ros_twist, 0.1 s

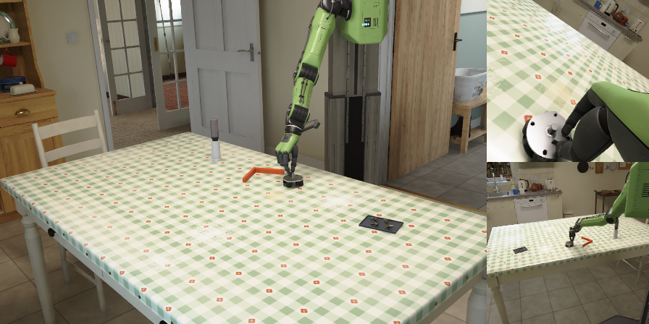R 562 -452 54, 7 5 -100, 68 -74 1, 4, tips 16 31 123, 17 56 124, 7 45 63, -10 43 56. Base. Camera 2306 -765 686, -95 7 -32, 10 99 -5

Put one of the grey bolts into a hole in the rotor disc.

twist: {linear: {x: -0.091, y: -0.073, z: 0.064}, angular: {x: 0.00, y: 0.26, z: -0.36}}
gripper: {position: 0.009}
thumb: {thumb_x: 0.000, thumb_y: 0.000, thumb_z: 0.000}
index: {index_x: -0.001, index_y: 0.027, index_z: 0.005}
middle: {middle_x: 0.000, middle_y: 0.000, middle_z: 0.015}
ring: {ring_x: 0.000, ring_y: -0.008, ring_z: 0.030}
cmd_vel: {linear: {x: 0.000, y: 0.000}, angular: {z: 0.00}}
